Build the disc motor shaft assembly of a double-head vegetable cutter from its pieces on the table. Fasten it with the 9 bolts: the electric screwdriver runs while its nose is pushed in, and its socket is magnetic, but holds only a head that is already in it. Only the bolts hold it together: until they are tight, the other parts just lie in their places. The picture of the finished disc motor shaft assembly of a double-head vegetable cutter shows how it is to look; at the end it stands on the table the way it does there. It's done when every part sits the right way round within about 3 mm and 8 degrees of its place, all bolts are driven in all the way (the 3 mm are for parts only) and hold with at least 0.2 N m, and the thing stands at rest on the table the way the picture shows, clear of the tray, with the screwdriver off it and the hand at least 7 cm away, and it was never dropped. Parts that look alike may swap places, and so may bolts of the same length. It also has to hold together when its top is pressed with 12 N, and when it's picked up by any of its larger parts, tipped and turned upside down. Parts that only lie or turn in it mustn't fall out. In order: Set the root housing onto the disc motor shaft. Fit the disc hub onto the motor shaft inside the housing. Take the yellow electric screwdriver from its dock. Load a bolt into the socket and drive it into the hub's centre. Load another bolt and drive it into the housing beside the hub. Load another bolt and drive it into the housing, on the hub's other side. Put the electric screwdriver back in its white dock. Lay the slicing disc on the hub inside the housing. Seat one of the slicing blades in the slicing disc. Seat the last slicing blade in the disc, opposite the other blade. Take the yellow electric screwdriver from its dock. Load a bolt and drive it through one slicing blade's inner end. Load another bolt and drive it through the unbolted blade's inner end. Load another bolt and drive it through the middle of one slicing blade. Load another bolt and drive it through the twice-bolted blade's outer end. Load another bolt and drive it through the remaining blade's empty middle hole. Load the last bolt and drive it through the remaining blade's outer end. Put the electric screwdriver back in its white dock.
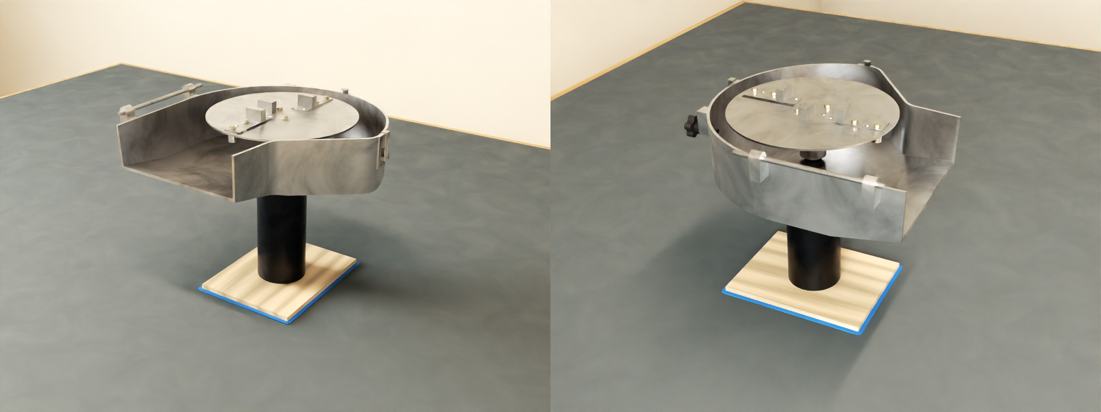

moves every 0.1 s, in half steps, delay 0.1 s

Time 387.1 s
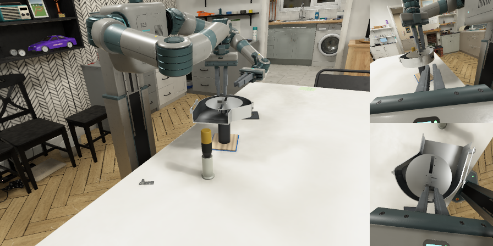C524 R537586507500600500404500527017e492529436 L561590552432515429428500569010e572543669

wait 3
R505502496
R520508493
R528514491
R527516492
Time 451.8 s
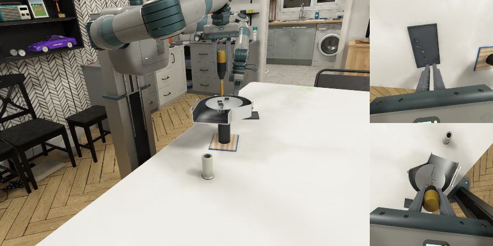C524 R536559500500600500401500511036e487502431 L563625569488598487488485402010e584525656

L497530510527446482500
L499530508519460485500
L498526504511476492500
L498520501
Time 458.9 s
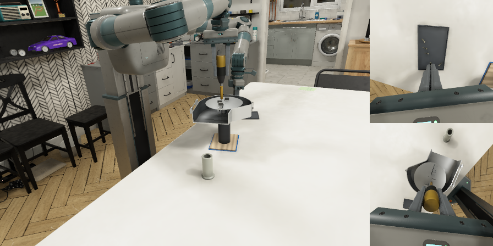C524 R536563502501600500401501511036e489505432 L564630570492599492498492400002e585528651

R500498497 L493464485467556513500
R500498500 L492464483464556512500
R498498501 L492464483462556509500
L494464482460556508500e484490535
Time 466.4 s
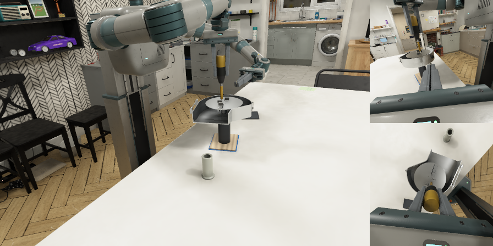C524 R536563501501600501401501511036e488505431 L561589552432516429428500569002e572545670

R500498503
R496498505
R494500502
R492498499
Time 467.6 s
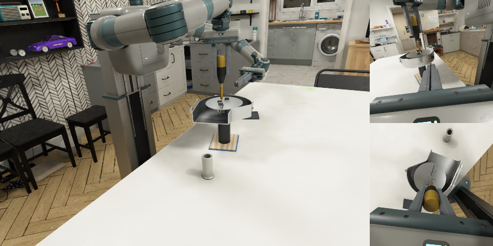C524 R536563502500600500401500511036e489505432 L561589552432516429428500569002e572545670

R495500496
R496500495
R500500497
R500500500
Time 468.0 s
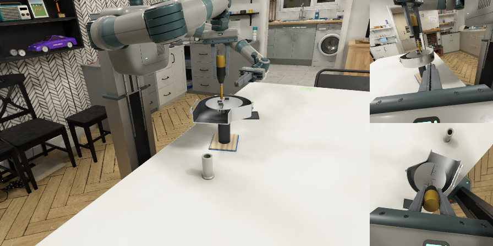C524 R536563501501600500401501511036e488506431 L561589552432516429428500569002e572545670

hold
R497500502
hold
R496504501
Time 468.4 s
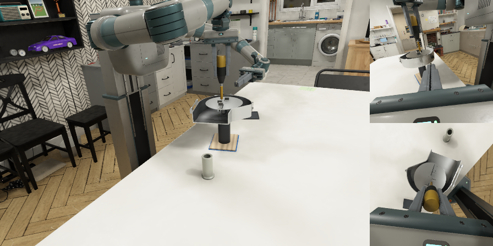C524 R536563501500600500401500511036e489505432 L561589552432516429428500569002e572545670

hold
hold
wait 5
R497498500
R497494500
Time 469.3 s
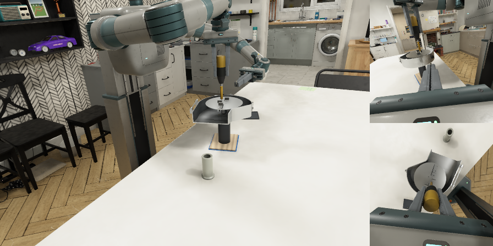C524 R536564502500600500401500511036e489506431 L561589552432516429428500569002e572545670

R497486500
R497476500
R498468497 L497498500
R496466491
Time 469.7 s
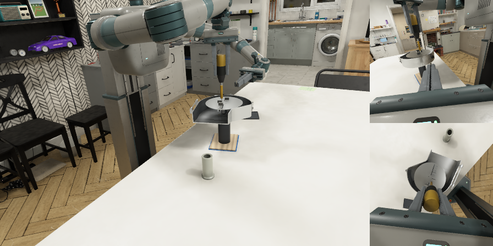C524 R536562501500600500401500511036e488505431 L561589552432516429428500569002e572545670

R496474491
hold
hold
hold
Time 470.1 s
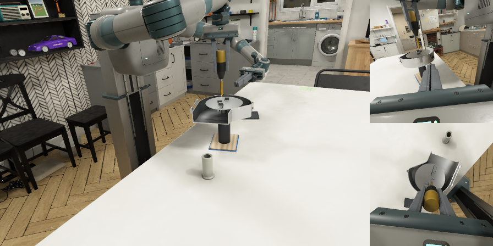C524 R536558500500600501401500511036e488503431 L561589552432516429428500569002e572545670

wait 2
R496496498
hold
R497504502
R498518507
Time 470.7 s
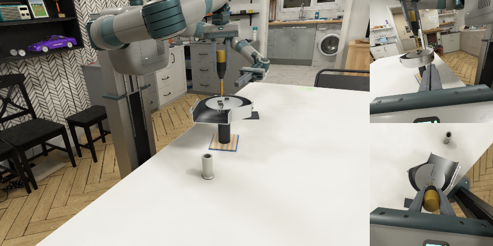C524 R536558500500600500401500511036e487502431 L561589552432516429428500569002e572545670

R497526510
R499522506
R498512504
hold
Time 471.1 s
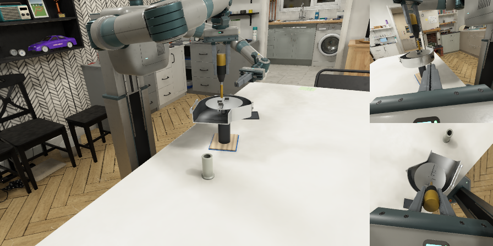C524 R536562501500600500401500511036e488505431 L561589552432516429428500569002e572545670

R495500504
R494498502
R493498500
R495498496
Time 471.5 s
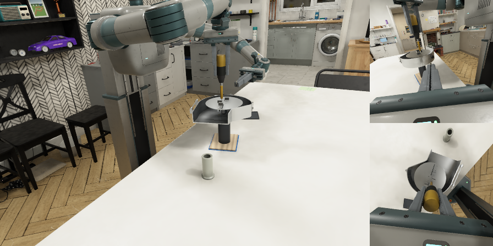C524 R536563502500600500401500511036e489505432 L561589552432516429428500569002e572545670

hold
R499498496
R500498500
hold
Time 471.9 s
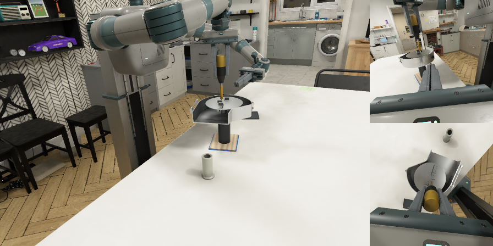C524 R536563501500600500401500511036e488506431 L561589552432516429428500569002e572545670

R497498502
R496498501
hold
R494498499
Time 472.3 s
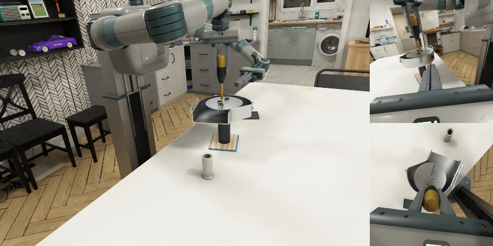C524 R536563501500600500401500511036e489506431 L561589552432516429428500569002e572545670

hold
hold
R497498500
hold
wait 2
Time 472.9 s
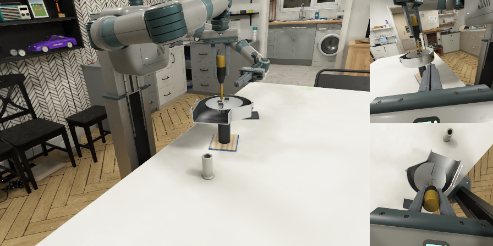C524 R536563501500600500401500511036e488506431 L561589552432516429428500569002e572545670

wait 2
R498498497
R499498498
R500498500
R497498502
R494498502
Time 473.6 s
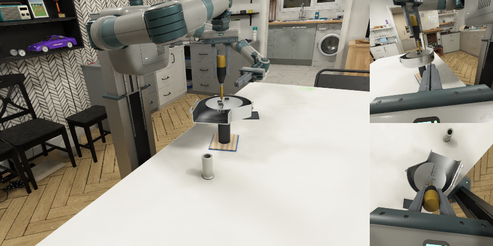C524 R536563501500600501401500511036e488506431 L561589552432516429428500569002e572545670

R494498499
R495498496
hold
R498498497
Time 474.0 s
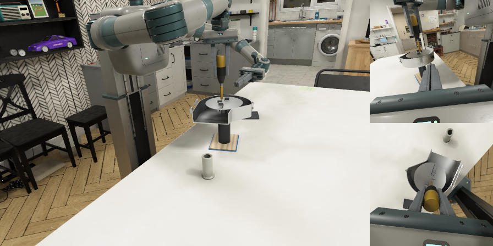C524 R536563501501600500401501511036e488506431 L561589552432516429428500569002e572545670

R500498500
R500498503
hold
R494496502
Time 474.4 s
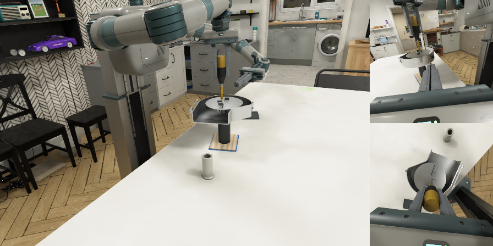C524 R536564501500600500401500511036e488506431 L561589552432516429428500569002e572545670

R493496500
R493496498
hold
hold
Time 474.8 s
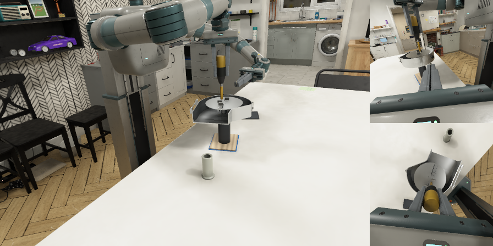C524 R536564501501600500401501511036e488506431 L561589552432516429428500569002e572545670

R499498498
R500500500
R498502501
hold
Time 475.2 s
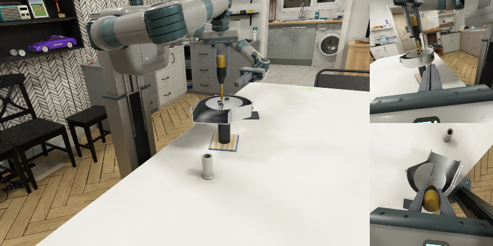C524 R536564501500600500401500511036e488506431 L561589552432516429428500569002e572545670

hold
hold
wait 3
R497500500
R497506500
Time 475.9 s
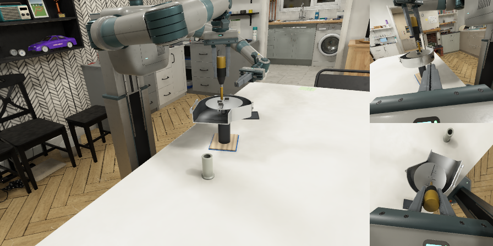C524 R536564501500600500401500511036e489506431 L561589552432516429428500569002e572545670

R497510500
R497512500
R497512500e499506498
R497514500
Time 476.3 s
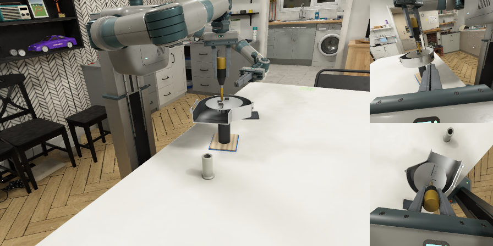C524 R536565501500600500401500511036e489507431 L561589552432516429428500569002e572545670

hold
hold
R497508500
hold
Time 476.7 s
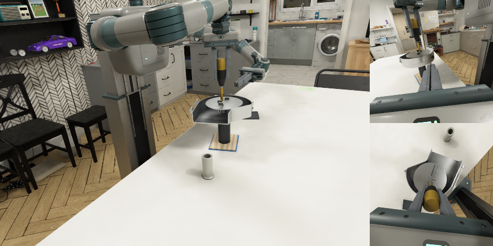C524 R536566501500600500401500511036e489507431 L561589552432516429428500569002e572545670

hold
hold
hold
hold
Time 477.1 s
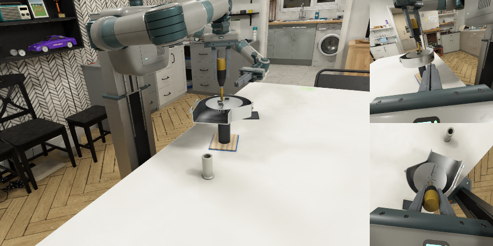C524 R536566501500600500401500511036e489507431 L561589552432516429428500569002e572545670

R496508501
hold
hold
R497508500
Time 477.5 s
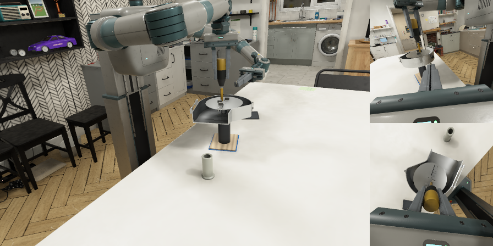C524 R536567501500600500401500511036e489507431 L561589552432516429428500569002e572545670

hold
hold
hold
hold
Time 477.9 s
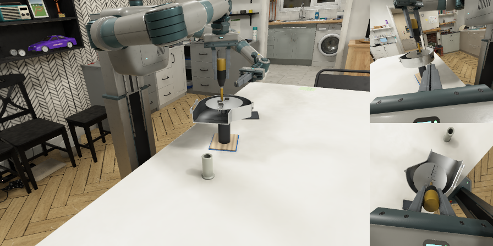C524 R536567501500600500401500511036e489507431 L561589552432516429428500569002e572545670

hold
hold
hold
hold
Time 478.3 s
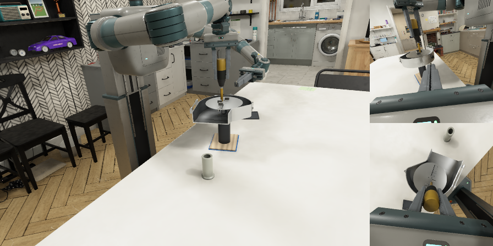C524 R536567501500600500401500511036e489507431 L561589552432516429428500569002e572545670

hold
hold
hold
hold
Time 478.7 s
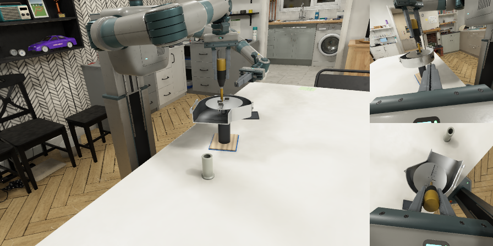C524 R536567501500600500401500511036e489507431 L561589552432516429428500569002e572545670

hold
R497508500
hold
hold
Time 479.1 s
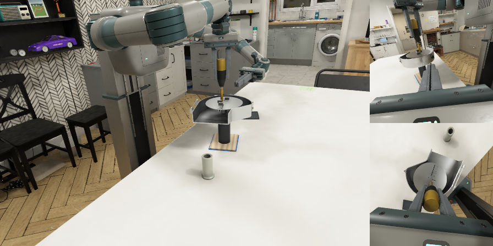C524 R536567501500600500401500511036e489507431 L561589552432516429428500569002e572545670

hold
hold
hold
hold
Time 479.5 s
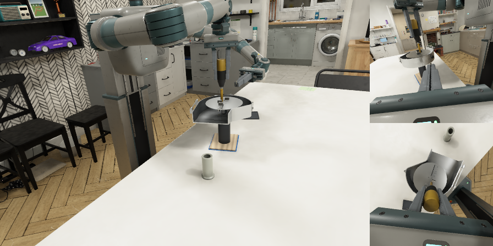C524 R536567501500600500401500511036e489507431 L561589552432516429428500569002e572545670

hold
hold
hold
hold
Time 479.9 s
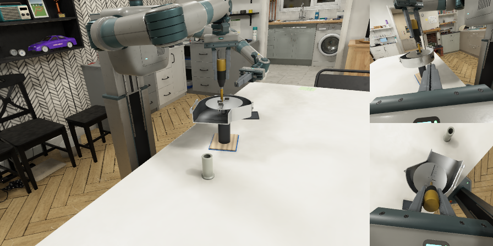C524 R536567501500600500401500511036e489508431 L561589552432516429428500569002e572545670

hold
hold
R497506500
hold
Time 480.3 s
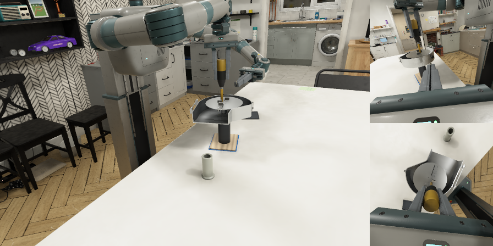C524 R536567501500600500401500511036e489508431 L561589552432516429428500569002e572545670

hold
hold
hold
hold
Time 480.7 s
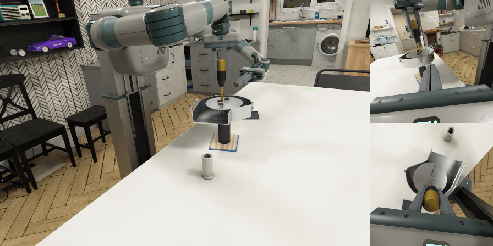C524 R536567501500600500401500511036e489508431 L561589552432516429428500569002e572545670

hold
hold
hold
hold
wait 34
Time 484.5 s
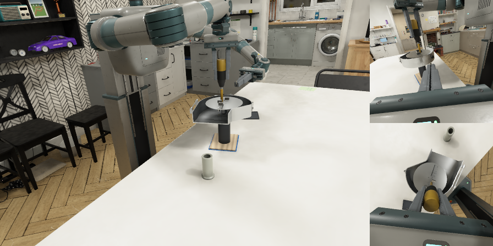C524 R536567501500600500401500511036e489508431 L561589552432516429428500569002e572545670

hold
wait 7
R496498501
R496490501
R496478501
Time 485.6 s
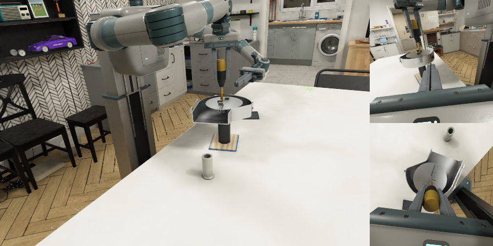C524 R536567501500600500401500511036e489508431 L561589552432516429428500569002e572545670

R496470501
R496460501
R498452504502502499500
R506448518500510500500
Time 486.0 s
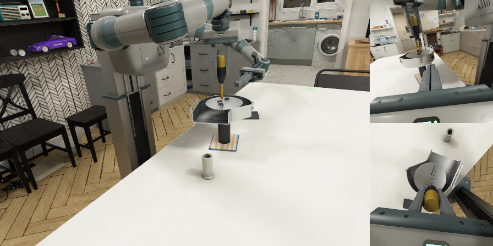C524 R536563501500600500401500511036e488505431 L561589552432516429428500569002e572545670

R518442537500518500500
R534440565500530500500
R548444586500538500500
R556452606500544500500
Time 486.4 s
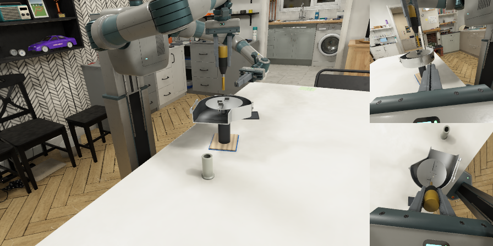C524 R538555506500600501402500519036e492499436 L561589552432516429428500569002e572545670

R559464613499546498500
R560476618500548497500
R561490617500548497500
R560504615500548497500
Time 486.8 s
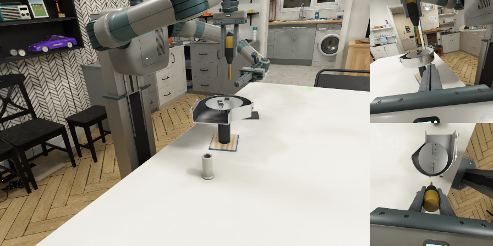C524 R550549526500600500411500546036e505493452 L561589552432516429428500569002e572545670

R559516611500546497500
R554530600500542497500
R544540580500534497500
R526538551500522497500
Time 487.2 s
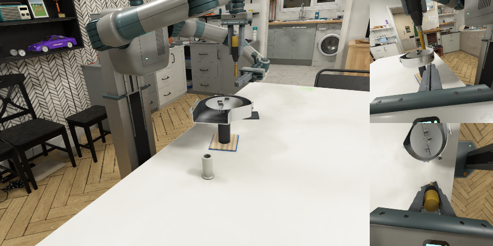C524 R560552544500600500426500567036e515491470 L561589552432516429428500569002e572545670

R511528524
R502514506502504499500
hold
hold
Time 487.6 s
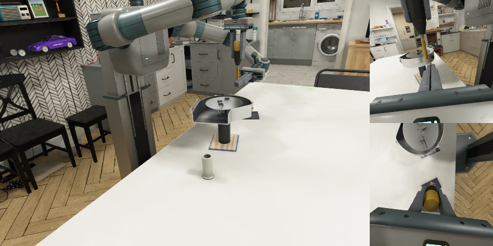C524 R562557549500600500431500572036e518494476 L561589552432516429428500569002e572545670

hold
hold
hold
hold
R494496499
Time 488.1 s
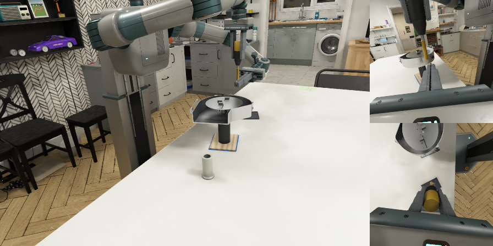C524 R562557549500600500431500572036e518495476 L561589552432516429428500569002e572545670

R493502508
R492508516
R492510519
R495510516
R497506510
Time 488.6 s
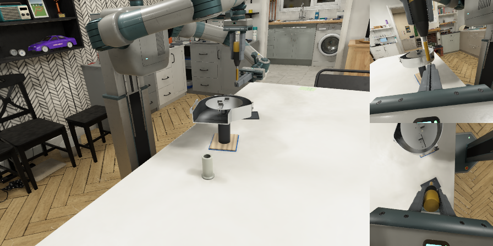C524 R562558551500600500431500572036e518495477 L561589552432516429428500569002e572545670

R500504503
R498500501
R494498502
R493498500
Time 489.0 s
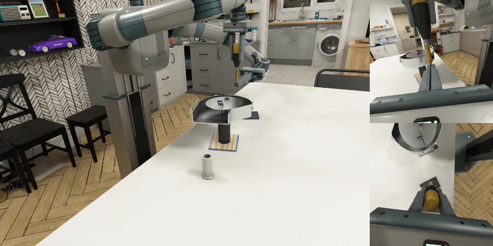C524 R562560552500600500431500572036e519496478 L561589552432516429428500569002e572545670

R490496497
R495496494
R498496494
R500496497
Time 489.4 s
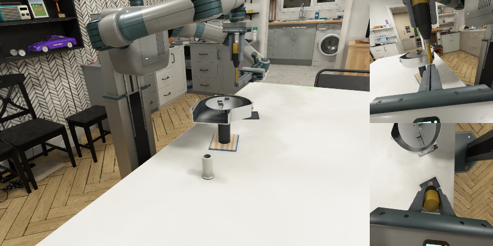C524 R561560552500600500431500572036e519496478 L561589552432516429428500569002e572545670

R501498502
R498498504
R495498504
R493496500
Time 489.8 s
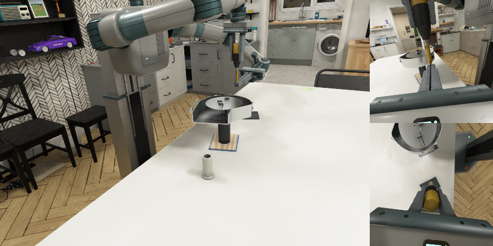C524 R562560552500600500431500572036e519496478 L561589552432516429428500569002e572545670

hold
hold
R498498497500494500500
R497498500500466500500
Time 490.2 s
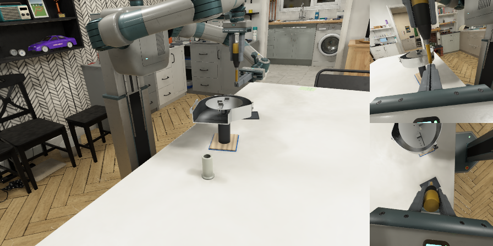C524 R561560552500600500431500572036e519496478 L561589552432516429428500569002e572545670

R497498500500432500500
R496496501500404500500
R496496501500392500500
R496498501500390500500
